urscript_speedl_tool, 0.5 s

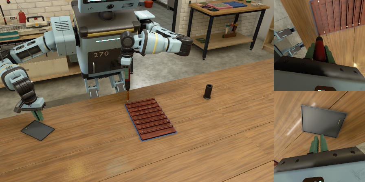R -501 788 879, 14 99 3, -99 13 9, 8. L -46 631 1066, -1 100 0, -15 0 -99, 30. Base. Camera 1604, 1 57 82, 100 -1 0

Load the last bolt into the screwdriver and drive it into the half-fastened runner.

speedl(in_tool([0.045, 0.121, 0.026, -0.21, 0.11, 0.70]), a=5) # right
rq_move(234) # right
speedl(in_tool([0.001, 0.000, 0.005, 0.00, 0.00, 0.00]), a=5) # left
rq_move(254) # left
set_base([0.000, 0.000, 0.000])
